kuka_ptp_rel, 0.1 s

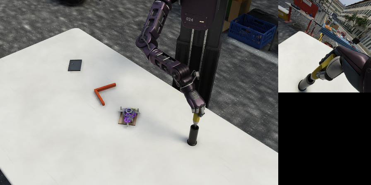R joints 59 8 -71 73 57 -48 10, 539 152 206, -3 19 -98, 62 78 13, 20, tips 13 12 105, 20 43 106, 6 46 106, -8 36 47, -18 35 42. Torso joints 770. Base. Camera 1515 258 1164, -69 -28 -66, -38 93 1

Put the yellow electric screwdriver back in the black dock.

PTP_REL {A1 -0.49, A2 -0.08, A3 -0.12, A4 -0.42, A5 -0.17, A6 0.55, A7 -0.34}
GRIP(5.2)
